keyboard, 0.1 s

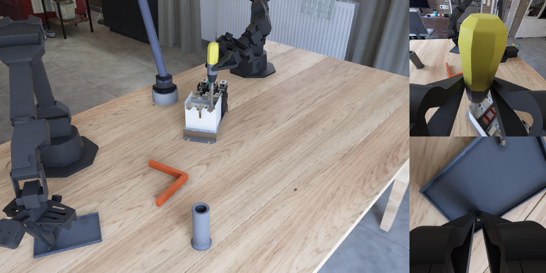R -351 649 576, 0 100 0, 97 0 -25, 6. L 18 419 1032, -76 45 -47, -52 0 85, 30. Camera 664, 0 54 84, 100 1 0

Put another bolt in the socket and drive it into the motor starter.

R> a1 r1 w3 x6 L> x11
